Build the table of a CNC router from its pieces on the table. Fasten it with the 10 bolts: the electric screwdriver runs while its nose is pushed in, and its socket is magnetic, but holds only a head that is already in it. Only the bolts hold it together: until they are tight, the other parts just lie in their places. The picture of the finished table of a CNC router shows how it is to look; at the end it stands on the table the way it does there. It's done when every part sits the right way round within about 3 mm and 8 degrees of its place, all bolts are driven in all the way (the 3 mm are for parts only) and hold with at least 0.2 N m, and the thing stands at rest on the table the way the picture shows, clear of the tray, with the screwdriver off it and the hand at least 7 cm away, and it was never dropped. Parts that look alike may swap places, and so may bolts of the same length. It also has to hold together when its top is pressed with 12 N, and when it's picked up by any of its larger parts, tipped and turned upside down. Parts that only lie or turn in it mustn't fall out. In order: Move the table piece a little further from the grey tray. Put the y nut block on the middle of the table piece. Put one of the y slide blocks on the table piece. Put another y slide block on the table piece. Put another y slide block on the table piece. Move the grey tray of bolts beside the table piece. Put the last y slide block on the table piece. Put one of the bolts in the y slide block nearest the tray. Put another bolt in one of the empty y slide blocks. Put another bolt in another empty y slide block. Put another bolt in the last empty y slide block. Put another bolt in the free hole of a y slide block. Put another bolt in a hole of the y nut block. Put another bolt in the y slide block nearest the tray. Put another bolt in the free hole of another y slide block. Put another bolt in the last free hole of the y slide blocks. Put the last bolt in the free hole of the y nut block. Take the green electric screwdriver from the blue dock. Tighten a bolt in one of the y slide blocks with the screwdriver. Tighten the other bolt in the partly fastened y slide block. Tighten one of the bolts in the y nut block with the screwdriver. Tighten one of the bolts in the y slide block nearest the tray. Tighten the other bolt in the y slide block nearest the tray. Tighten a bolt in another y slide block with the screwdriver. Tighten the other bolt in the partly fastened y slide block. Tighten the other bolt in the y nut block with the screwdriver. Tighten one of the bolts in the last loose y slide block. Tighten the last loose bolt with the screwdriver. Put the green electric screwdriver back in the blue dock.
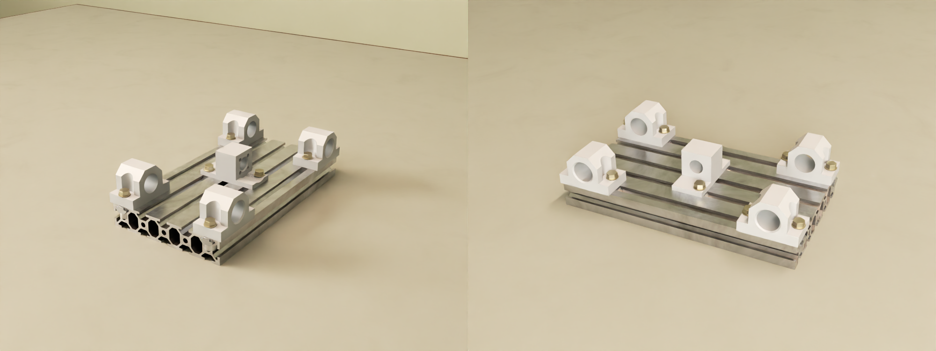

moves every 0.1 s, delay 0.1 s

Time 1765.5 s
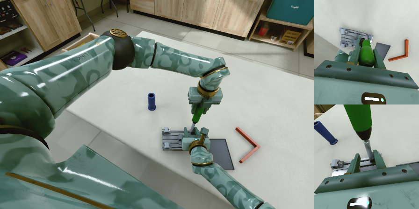C552 R540667342501546589600499500039e570605238 L543633343499600501600501500035e475555335

hold
hold
hold
hold
L501502499
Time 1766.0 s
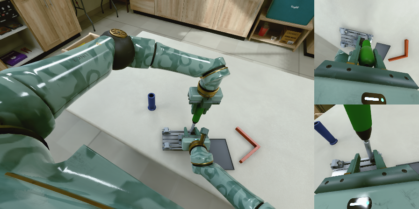C552 R540667342501546589600499500039e570605238 L543633343499600501600501500035e475555335

L501495499
L501487499
L501480499
L501475498
L501474499
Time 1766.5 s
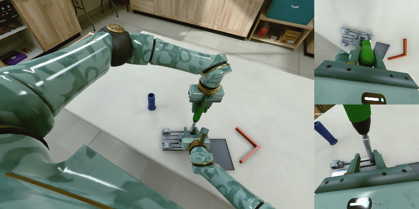C552 R540667342501546589600499500039e570605238 L543628343499600501600501499035e474552335

L500474500
L498475501500500500490
L495477499500500500490
L484484493500500500490
L473493488500500500490
